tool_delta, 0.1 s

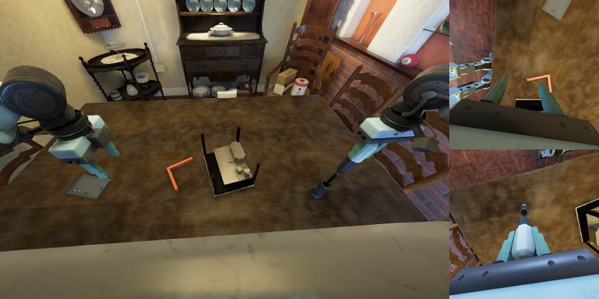R 405 352 278, 0 100 0, -100 0 -8, 33. L -322 342 239, 0 100 0, -6 0 100, 63. Base. Camera 634, 0 77 64, 100 0 0

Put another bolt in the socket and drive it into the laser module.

R500500495500500500490 L500500500 B500500500
